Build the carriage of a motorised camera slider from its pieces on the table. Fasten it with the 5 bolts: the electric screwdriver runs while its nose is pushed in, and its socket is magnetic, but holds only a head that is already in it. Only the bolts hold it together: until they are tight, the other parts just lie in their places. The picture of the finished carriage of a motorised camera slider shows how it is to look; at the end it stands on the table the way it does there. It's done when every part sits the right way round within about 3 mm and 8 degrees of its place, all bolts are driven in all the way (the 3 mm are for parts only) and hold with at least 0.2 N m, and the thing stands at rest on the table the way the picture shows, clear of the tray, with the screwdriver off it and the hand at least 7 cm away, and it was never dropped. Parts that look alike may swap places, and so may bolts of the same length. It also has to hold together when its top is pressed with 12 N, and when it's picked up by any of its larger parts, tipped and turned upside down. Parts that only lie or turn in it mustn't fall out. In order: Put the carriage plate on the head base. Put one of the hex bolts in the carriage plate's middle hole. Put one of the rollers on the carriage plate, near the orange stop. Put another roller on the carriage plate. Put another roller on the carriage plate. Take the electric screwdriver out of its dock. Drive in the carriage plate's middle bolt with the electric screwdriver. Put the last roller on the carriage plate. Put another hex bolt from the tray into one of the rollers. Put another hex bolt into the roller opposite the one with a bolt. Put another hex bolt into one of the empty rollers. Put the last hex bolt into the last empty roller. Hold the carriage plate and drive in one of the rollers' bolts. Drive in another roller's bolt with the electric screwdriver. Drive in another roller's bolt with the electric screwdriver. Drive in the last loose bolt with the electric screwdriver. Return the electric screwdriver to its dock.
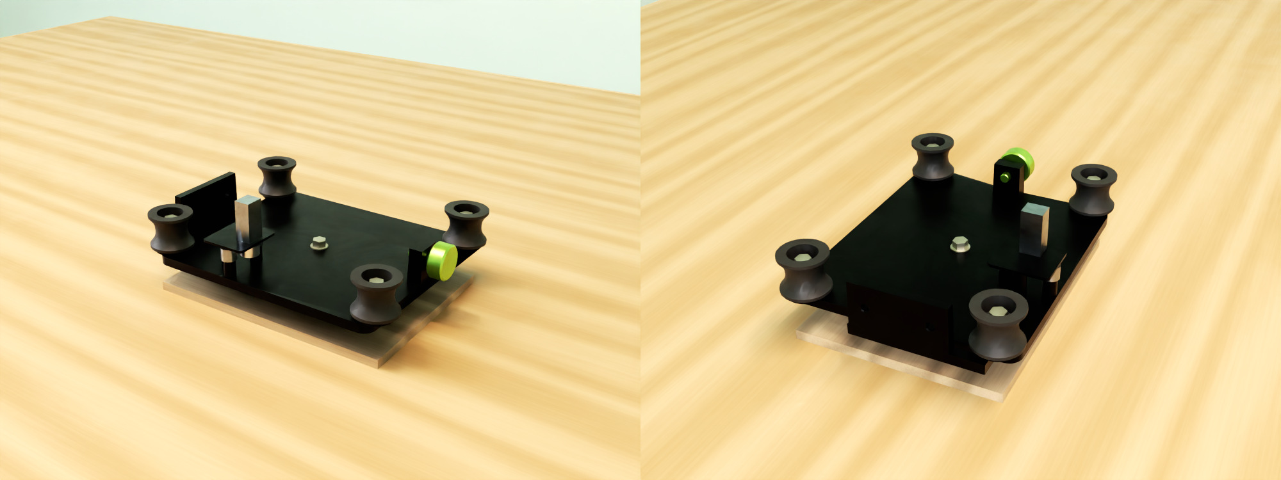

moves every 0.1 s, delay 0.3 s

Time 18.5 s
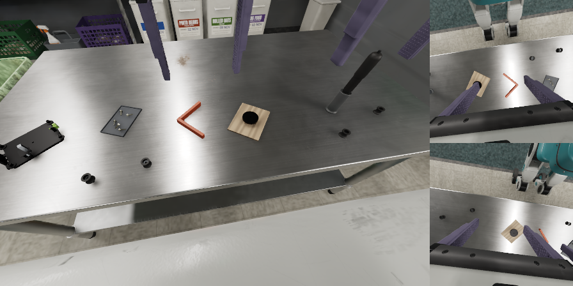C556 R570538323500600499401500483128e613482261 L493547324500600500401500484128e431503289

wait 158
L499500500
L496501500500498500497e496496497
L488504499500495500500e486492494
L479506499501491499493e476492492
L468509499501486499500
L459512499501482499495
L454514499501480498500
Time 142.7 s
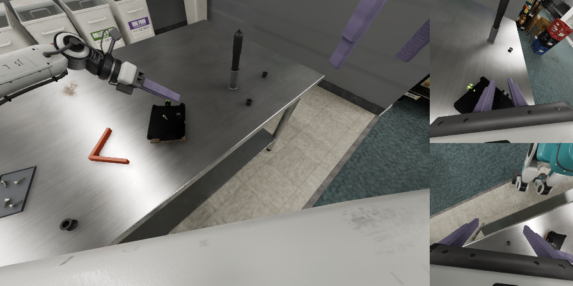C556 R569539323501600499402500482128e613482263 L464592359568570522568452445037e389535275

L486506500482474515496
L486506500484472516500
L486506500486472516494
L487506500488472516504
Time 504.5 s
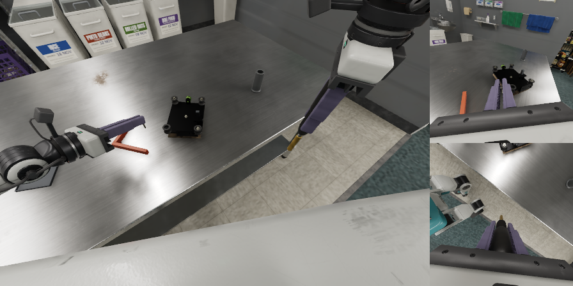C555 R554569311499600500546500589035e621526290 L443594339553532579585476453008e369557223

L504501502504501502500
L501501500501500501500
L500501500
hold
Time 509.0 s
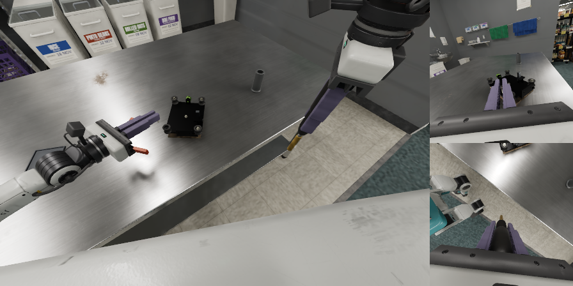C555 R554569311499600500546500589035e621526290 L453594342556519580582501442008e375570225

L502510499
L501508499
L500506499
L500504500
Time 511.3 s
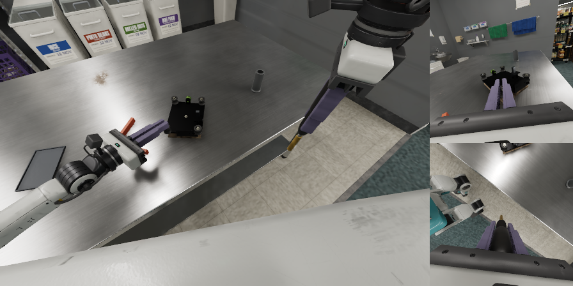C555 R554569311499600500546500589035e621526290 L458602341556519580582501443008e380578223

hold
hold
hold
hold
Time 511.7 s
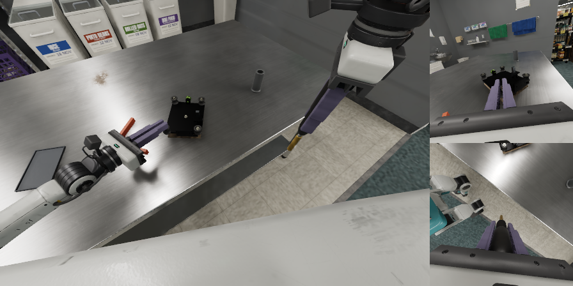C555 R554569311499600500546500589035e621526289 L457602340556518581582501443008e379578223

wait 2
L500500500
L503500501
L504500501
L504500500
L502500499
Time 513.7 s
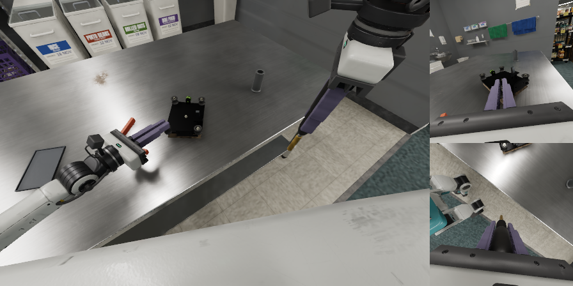C555 R554569311499600500546500589035e621526290 L459602341556519580582501443008e380579223

L500503500
L499503500
hold
hold
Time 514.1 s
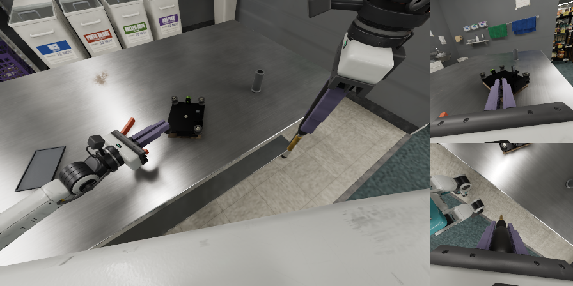C555 R554569311499600500546500589035e621526290 L458603341556519580582501443008e380578224

hold
hold
hold
hold
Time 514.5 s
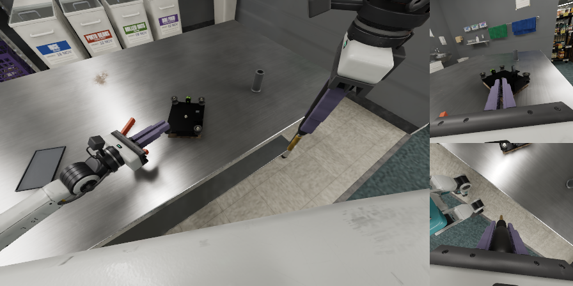C555 R554569311499600500546500589035e621526290 L458603341556518581582501443008e380578224

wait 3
L499502500
hold
L499502501
L500502501
hold
L501502501
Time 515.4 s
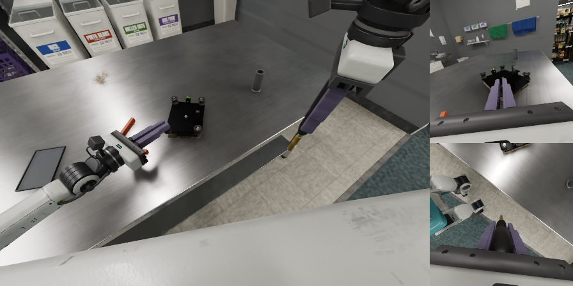C555 R554569311499600500546500589035e621526290 L458604341556518580582501443008e380578224

hold
L501502500
L501502499
hold
L500502499
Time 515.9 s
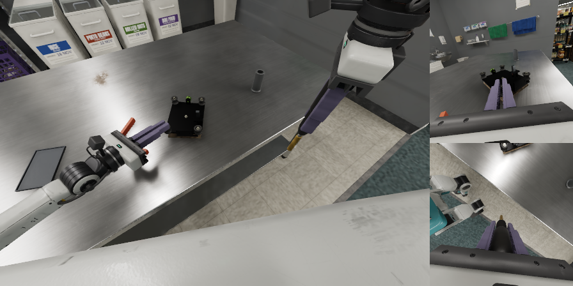C555 R554569312499600500546500589035e621526290 L458604341556519581582501443008e380579224

L499502499
hold
L499501500
hold
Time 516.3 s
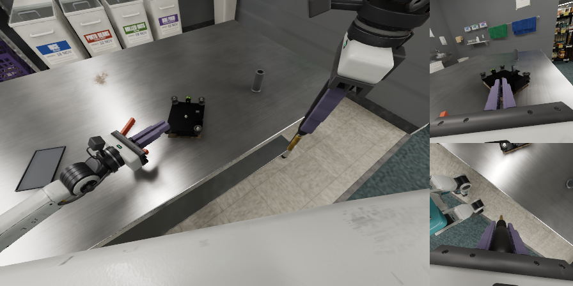C555 R554569311499600500546500589035e621526290 L458604341556518581582501443008e380579224

hold
hold
L499501500
hold
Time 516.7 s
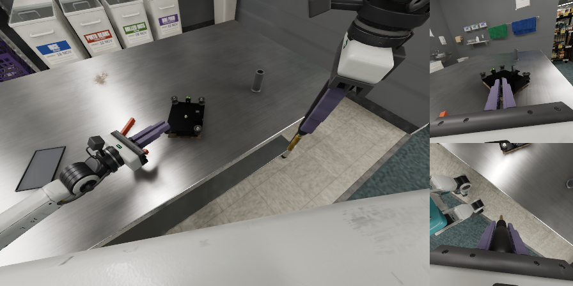C555 R554569311499600500546500589035e621526290 L458604341556518580582501442008e380578224

hold
hold
hold
hold
hold
L500501499500500501515
L500501499500500501510
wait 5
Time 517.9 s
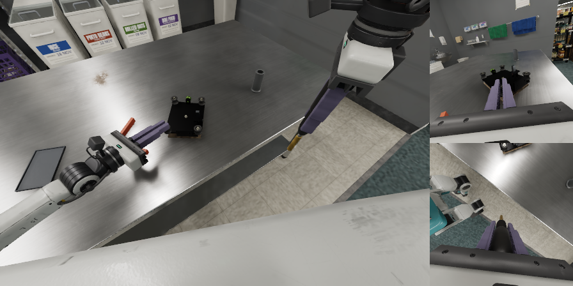C555 R554569311499600500546500589035e621526290 L458604341556519581582501442022e380578224

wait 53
L500499500
L500498500
L500491501
L500484501
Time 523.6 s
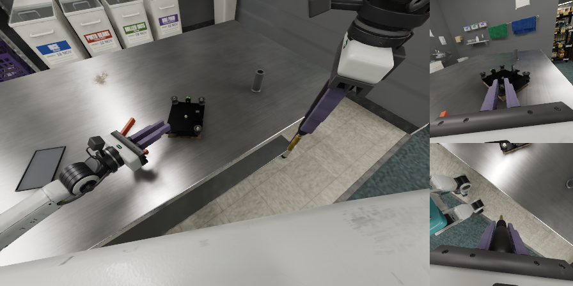C555 R554569311499600500546500589035e621526290 L458604341556519580582501442018e380578224

L500475500
L500469499e495493500
L500470499
L500476500
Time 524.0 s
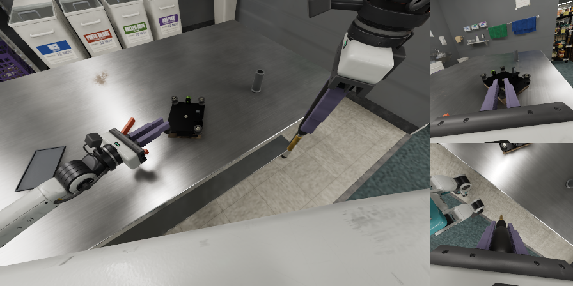C555 R554569311499600500546500589035e621526290 L458600341556519580582501442018e380578224

L500486500
L500494500
L500497500
hold
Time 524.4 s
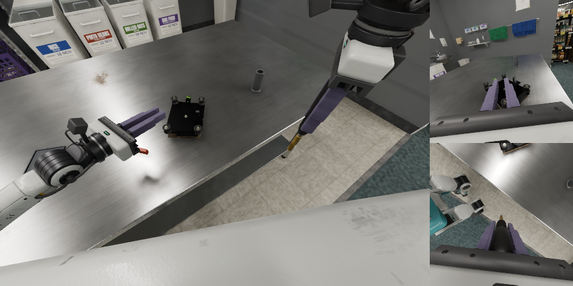C555 R554568311499600500546500589035e621526290 L458587341556519580582501443018e378575224

hold
hold
hold
hold
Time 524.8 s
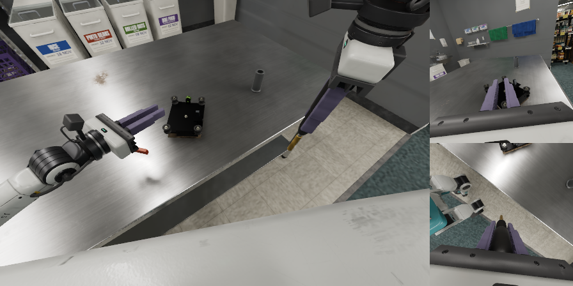C555 R554568311499600500546500589035e621526290 L458586341556519580582501442018e378575224

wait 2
R499499500 L499500500 B500500504
R496499502500499500500 L495500498500499500500 B500500514
R490499505500497500500 L487500495500497500500 B500500528
R483499508500495500500 L479500492500495499500 B500500542
R480499509500494500500 L476500490500494499500 B500500554
R481499508500495500500 L477500490500494500500 B500500563
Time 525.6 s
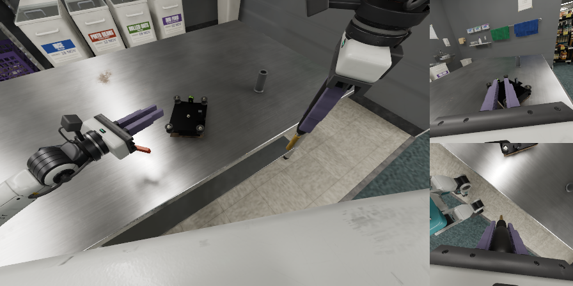C555 R549568314499600500542500591035e617526294 L452586339552519583584501446018e377574218

R484498507501496500500 L480500491500495500500 B500500569
R487498505501496500500 L485500493500496500500 B500500573
R491499503 L490500495 B500500573
R496499501500499500500 L495500497 B500500571
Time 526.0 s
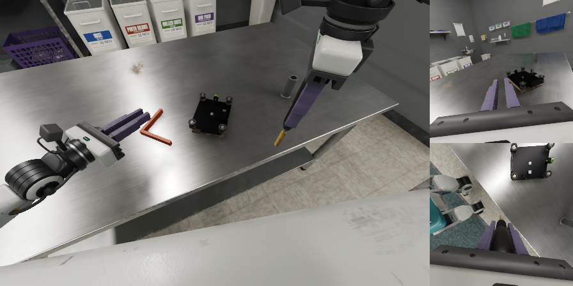C556 R540567316499600500537501593035e612524295 L442585336547519586587501452018e373572216

R501499500 L500500500 B500500566
R505499498500501500500 L506500503 B500500558
R509499496501502500500 L511500506500502500500 B500500548
R513499494501504500500 L516500508500504500500 B500500536
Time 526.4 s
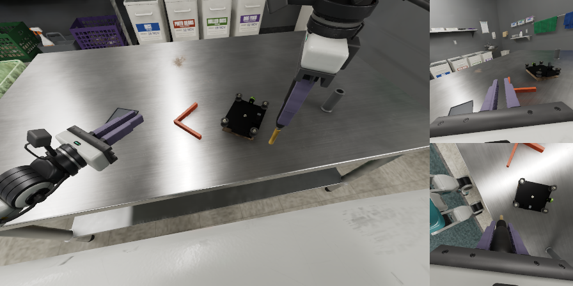C556 R539566316499600500532500595035e608523302 L440584330543519588590501456018e377569203

R517499493500505501500 L520499509500505500500 B500500522
R520499492499506501500 L524500510500506500500
R520499491499506500500 L525500509500506500500e501501524
R515499492500504499500 L519500507500504500500
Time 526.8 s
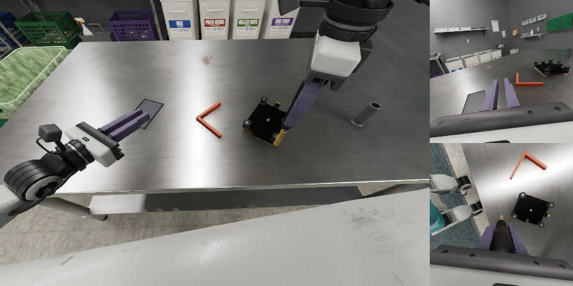C556 R546570311499600501540500591035e613526291 L448587334551519584585501448018e375575213

R508499495500502499500 L510500504500502500500
L504500501
hold
R500499500
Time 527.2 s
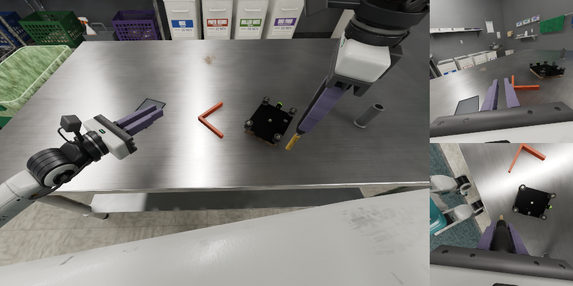C556 R554569307499600501548500588035e620527284 L458587338557519580581501441018e376576222

L500500500500501500500
hold
hold
hold
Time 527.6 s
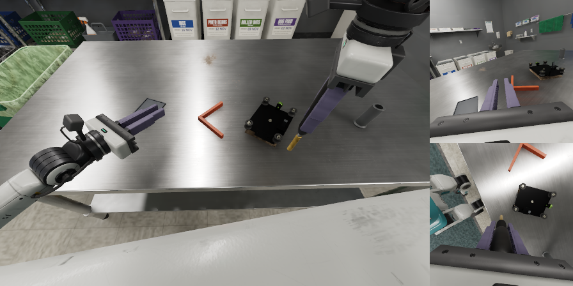C555 R553569311499600500546500589035e620527290 L458587341556519581582501443018e377576224

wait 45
L501499500
L505497499501501499500
L512494498502503497500
L518490498503505495500e503504507
L524486497504506494500
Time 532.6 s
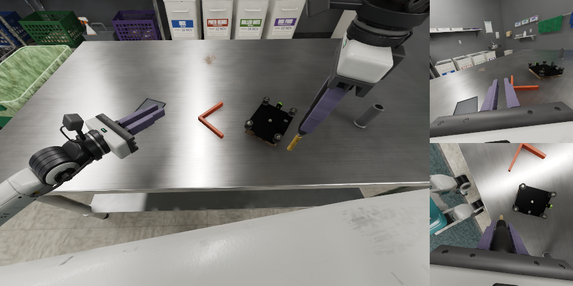C555 R553569311499600500546500589035e620527290 L458586341557519580582501442018e377575224

L528481496505506492500
L531477495506507490500e507506513
L532474495507507489500
L531471497507505488500
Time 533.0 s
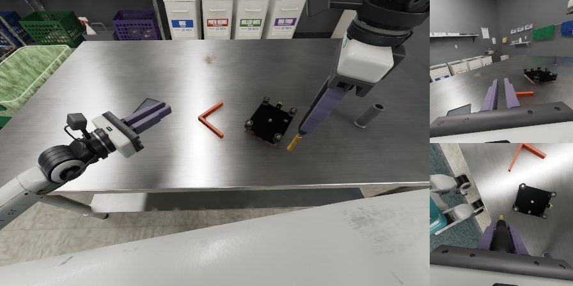C555 R553569311499600500546500589035e620527290 L465582340563511577578498437018e378577227

L530469499507504488500e512507520
L529470500507502488500e512505523
L526473503506500488500e512503525
L523479507503498490500e513503526
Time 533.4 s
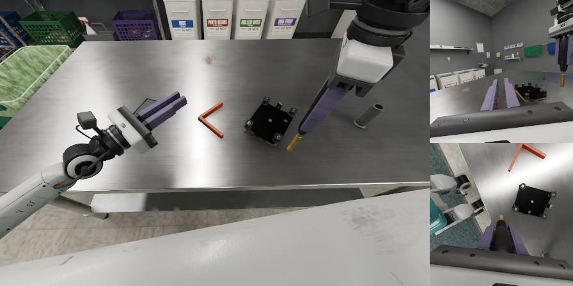C555 R553569311499600500546500589035e620527290 L479571339570493571571493430018e382580234

L523484509501496492500e514501527
L522492510499495495500
L522501511497494499500
L522510511495494502500
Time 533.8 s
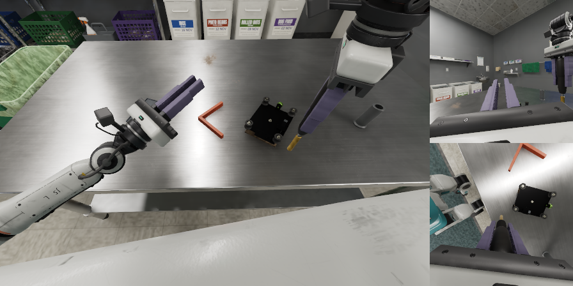C555 R553569311499600500546500589035e620527290 L491559341567474570569486429018e389582248

L523518510493494506500e515494525
L523524508492495509500
L523529504492496512500e514492522
L521531501492497513500
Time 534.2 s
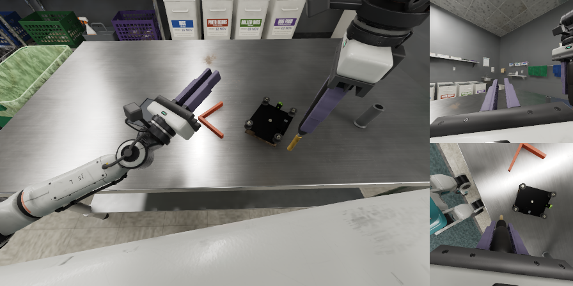C555 R553569311499600500546500589035e620527290 L500559345561476576574482435018e394581256

L519532498492499514500e512492517
L516530496493500514500
L513528495494500513500e509492513
L510524495495501511500
